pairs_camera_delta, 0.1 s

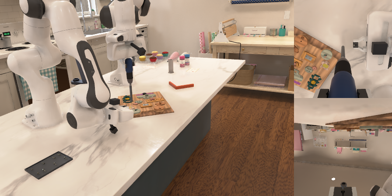R -104 47 1220, 68 -15 72, -73 -20 65, 2. L -83 -153 1186, 6 94 34, -72 27 -63, 35. Camera 567, -6 -94 -35

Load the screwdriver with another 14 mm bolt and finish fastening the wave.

R: position x=+0 y=+0 z=+1 rotation rx=+0.0 ry=+0.0 rz=+0.0 grip=-2 | L: position x=+0 y=-1 z=+0 grip=-10
